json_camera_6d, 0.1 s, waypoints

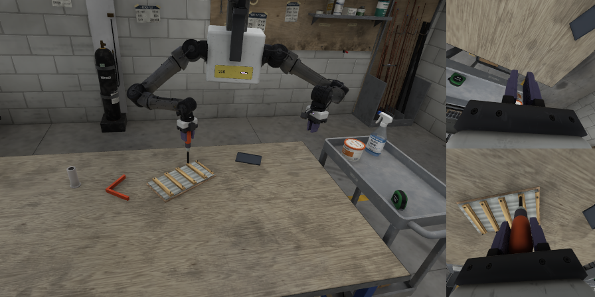R -185 -61 1502, -5 85 53, 72 -33 60, 35. L 427 -96 1377, -7 84 54, -49 -50 72, 14. Base. Camera 969, 6 -84 -54
{"right": {"position": [-0.185, -0.061, 1.502], "rotation": [-0.688, -0.417, 0.594, 0.723, -0.335, 0.604], "gripper": 0.035}, "left": {"position": [0.427, -0.096, 1.377], "rotation": [-0.872, 0.215, -0.441, -0.485, -0.502, 0.716], "gripper": 0.014}, "base": [0.000, 0.000, 0.000]}

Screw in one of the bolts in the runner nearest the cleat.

{"right": {"position": [-0.186, -0.058, 1.505], "rotation": [-0.687, -0.425, 0.589, 0.724, -0.327, 0.607], "gripper": 0.000}, "left": {"position": [0.428, -0.096, 1.378], "rotation": [-0.873, 0.216, -0.437, -0.483, -0.502, 0.717], "gripper": 0.014}, "base": [0.000, 0.000, 0.000]}
